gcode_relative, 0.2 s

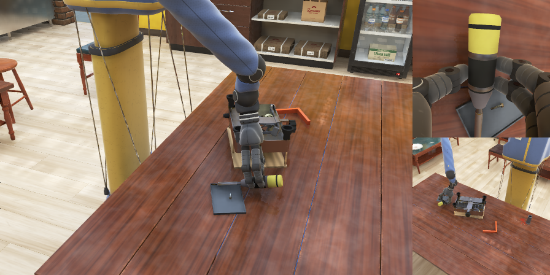R 676 -560 51, 29 -35 -89, -2 -93 36, 31, tips 0 -27 177, 15 27 178, -15 27 178. Base. Camera 874 -1565 757, -30 82 -48, 94 35 1

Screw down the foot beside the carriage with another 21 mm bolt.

G91 G1 X4.2 Y0.7 Z5.6 A0.0 B0.0 C0.0 S15.8
